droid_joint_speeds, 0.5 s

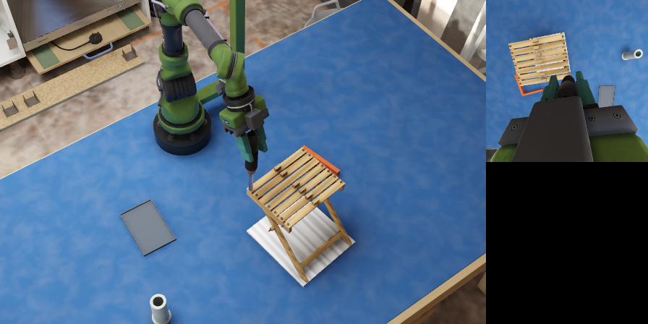R joints 14 -4 7 91 -20 84 -39, 397 -29 372, 39 2 -92, 14 -99 4, 32. Camera 1139 -574 1605, -48 33 -81, 57 82 0

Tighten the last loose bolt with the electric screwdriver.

[0.00, 0.00, 0.00, 0.01, 0.01, -0.01, 0.00, 1.00]
